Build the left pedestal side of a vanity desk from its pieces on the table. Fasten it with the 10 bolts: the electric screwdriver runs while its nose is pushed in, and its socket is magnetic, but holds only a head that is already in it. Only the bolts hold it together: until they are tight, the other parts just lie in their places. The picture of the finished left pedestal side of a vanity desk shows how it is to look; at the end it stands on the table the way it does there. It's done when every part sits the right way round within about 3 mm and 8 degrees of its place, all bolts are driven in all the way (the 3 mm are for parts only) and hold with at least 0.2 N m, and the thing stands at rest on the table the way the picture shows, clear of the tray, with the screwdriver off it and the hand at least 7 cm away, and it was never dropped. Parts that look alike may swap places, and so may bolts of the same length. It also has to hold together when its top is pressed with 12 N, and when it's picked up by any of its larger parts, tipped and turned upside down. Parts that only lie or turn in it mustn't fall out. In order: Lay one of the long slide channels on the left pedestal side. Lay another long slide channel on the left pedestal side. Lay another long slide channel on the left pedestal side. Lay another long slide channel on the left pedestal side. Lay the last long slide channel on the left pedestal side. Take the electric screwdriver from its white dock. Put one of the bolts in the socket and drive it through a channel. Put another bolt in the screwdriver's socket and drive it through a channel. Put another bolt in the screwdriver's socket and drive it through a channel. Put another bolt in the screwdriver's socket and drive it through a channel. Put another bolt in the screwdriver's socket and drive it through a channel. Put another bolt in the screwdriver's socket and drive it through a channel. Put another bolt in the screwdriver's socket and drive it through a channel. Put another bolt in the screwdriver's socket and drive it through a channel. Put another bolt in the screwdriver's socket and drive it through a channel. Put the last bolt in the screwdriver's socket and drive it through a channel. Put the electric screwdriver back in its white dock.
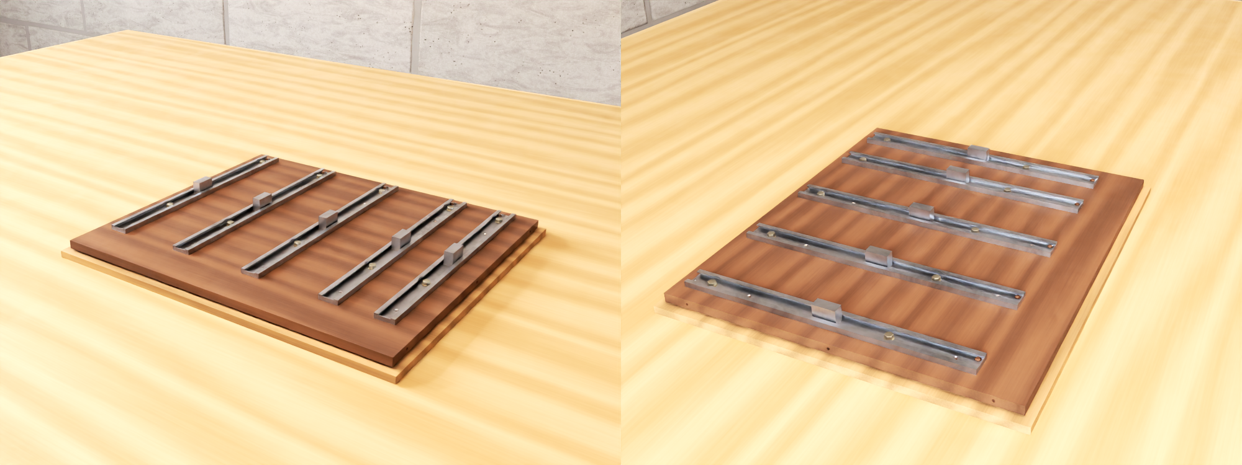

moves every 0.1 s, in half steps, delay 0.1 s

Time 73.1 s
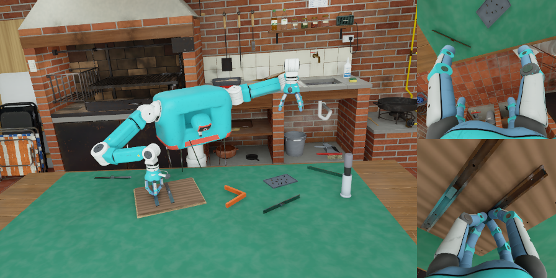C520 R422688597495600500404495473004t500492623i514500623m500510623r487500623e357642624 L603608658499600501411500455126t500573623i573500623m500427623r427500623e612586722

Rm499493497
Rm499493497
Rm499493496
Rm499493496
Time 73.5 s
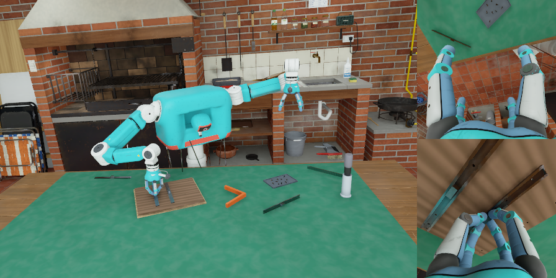C520 R422688597495600500404495473004t500492623i514500623m500509623r487500623e357642624 L603608658499600501411500455126t500573623i573500623m500427623r427500623e612586722

Rm499493496
Rm499493497
Rm499493497
Rm499493497
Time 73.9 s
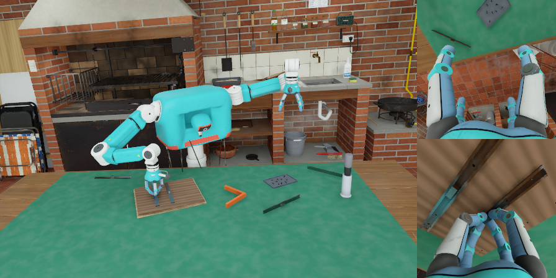C520 R422688597495600500404495473004t500492623i514500623m500510623r487500623e357642624 L603608658499600501411500455126t500573623i573500623m500427623r427500623e612586722

Rm499493496
R498498499500498500500m499493496
R499496497m499493496
R496496498m499493497
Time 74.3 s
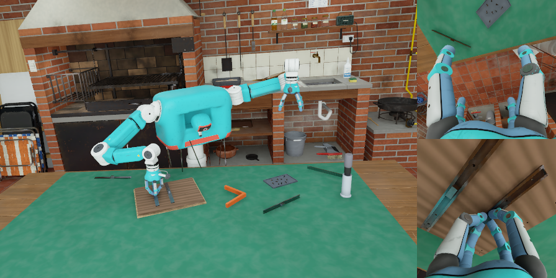C520 R422688597495600500404495473004t500492623i514500623m500509623r487500623e357642624 L603608658499600501411500455126t500573623i573500623m500427623r427500623e612586722

Rm499493497
Rm499493497
Rm499493496
R499498502m499493496r509499496
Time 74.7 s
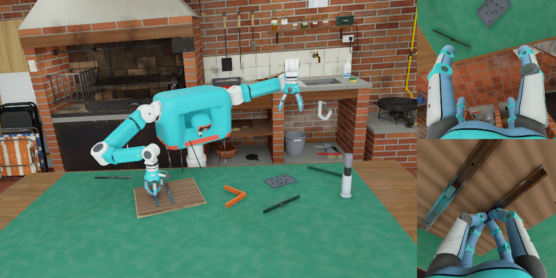C520 R421688597495600500404495472004t500492623i514500623m500509623r487500623e357642624 L603608658499600501411500455126t500573623i573500623m500427623r427500623e612586722

R499500502i491499496m499493496r509499496
Ri491499496m499494497r509499496
Ri491499496m499494497r509499496
Ri491499496m499493497r509499496
Ri491499496m499493496r509499496
